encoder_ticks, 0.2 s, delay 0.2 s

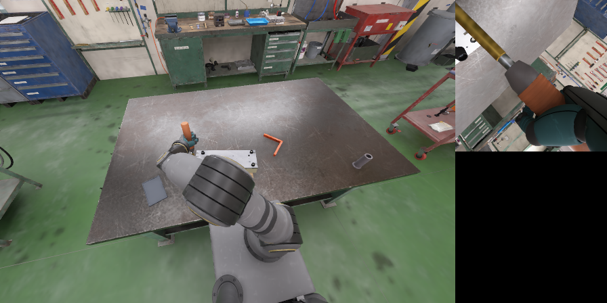R joints -80 27 -36 114 -83 52 41, 481 178 1051, 51 -84 -19, 81 54 -23, 0, tips 30 55 85, 17 30 59, 5 29 59. Torso joints 580. Base. Camera 12 145 1543, 58 -12 -80, -20 -98 0
1133,2359,1639,3350,1105,2636,2509,0,30,55,85,17,30,59,5,29,59,580,0,0,2048

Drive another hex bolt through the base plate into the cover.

1138,2362,1639,3347,1105,2630,2510,0,28,58,84,18,38,46,5,39,48,580,0,0,2048
